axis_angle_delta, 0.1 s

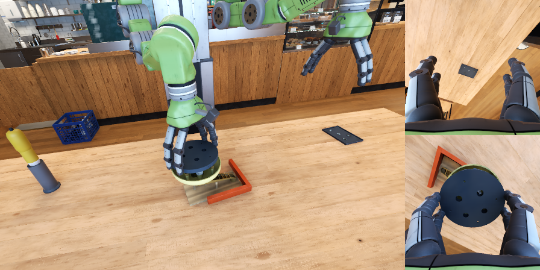R 581 -41 144, 3 4 -100, 65 -76 -1, 114, tips 19 -66 149, 18 65 149, -18 65 149, -18 -65 149. L 481 383 270, -1 1 -100, -88 -47 0, 126, tips 18 74 147, 18 -74 147, -18 -74 147, -18 74 147. Base. Camera 971 -53 437, -84 8 -53, 14 99 -7

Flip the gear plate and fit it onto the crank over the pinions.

right position: 0.0 0.0 -0.2; rotation: 0.85 -0.52 0.01 3.5; gripper: 9.9; thumb: -0.1 2.2 0.3; index: 0.2 -3.9 0.2; middle: 0.2 -4.2 0.2; ring: 0.2 4.2 0.2
left position: 0.0 0.0 0.0; thumb: 0.0 0.0 0.0; index: 0.0 0.1 0.0; middle: 0.0 0.1 0.0; ring: 0.0 -0.1 0.0
base: 0.0 0.0 0.0
